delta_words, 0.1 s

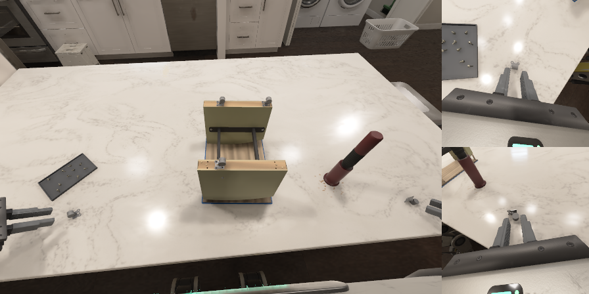R 593 513 178, -53 50 68, 79 0 62, 22. L -450 492 145, 54 74 39, 59 0 -81, 23. Base. Head -4 53. Camera 1307, 0 80 60, 100 0 0

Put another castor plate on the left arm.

R right 0 L right 4 up 4 away 3 tipnear 4 tipleft 6 B500500500 E500500
